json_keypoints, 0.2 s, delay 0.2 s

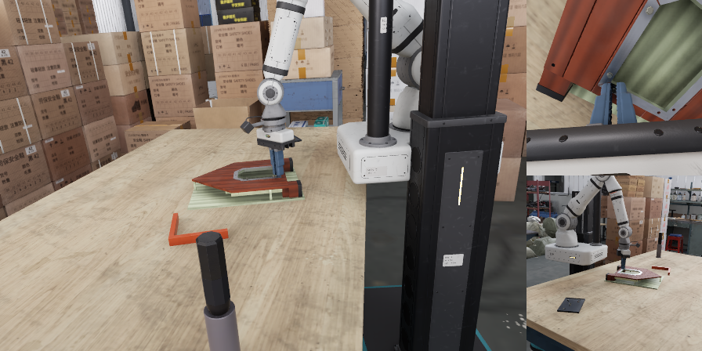R 34 402 57, -2 -2 -100, 77 64 -3, 6. Base. Camera -1004 390 427, 94 5 -34, 2 -100 -8
{"arm": {"points": [37.1, 404.3, 177.0, 24.2, 393.4, 57.5, 44.2, 409.8, 56.7]}, "base": [0.0, 0.0, 0.000]}

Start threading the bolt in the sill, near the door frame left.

{"arm": {"points": [38.0, 401.0, 175.9, 24.4, 403.1, 56.3, 44.1, 399.5, 55.6]}, "base": [-0.1, 0.0, 0.000]}
